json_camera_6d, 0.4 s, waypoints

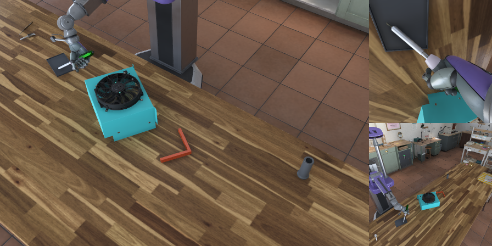R -508 -248 1876, 7 96 -26, 40 21 89, 0, tips 35 64 102, 19 32 74, 5 29 74, -8 26 68, -19 29 64. Base. Camera 1344, 0 -63 -77
{"arm": {"position": [-0.508, -0.248, 1.876], "rotation": [-0.912, 0.169, 0.374, 0.404, 0.206, 0.891], "gripper": 0.000, "thumb": [0.035, 0.064, 0.102], "index": [0.019, 0.032, 0.074], "middle": [0.005, 0.029, 0.074], "ring": [-0.008, 0.026, 0.068], "little": [-0.019, 0.029, 0.064]}, "base": [0.000, 0.000, 0.000]}

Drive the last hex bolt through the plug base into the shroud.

{"arm": {"position": [-0.527, -0.249, 1.876], "rotation": [-0.911, 0.162, 0.380, 0.408, 0.208, 0.889], "gripper": 0.000, "thumb": [0.034, 0.065, 0.101], "index": [0.019, 0.032, 0.073], "middle": [0.005, 0.029, 0.074], "ring": [-0.009, 0.026, 0.068], "little": [-0.017, 0.029, 0.055]}, "base": [0.000, 0.000, 0.000]}
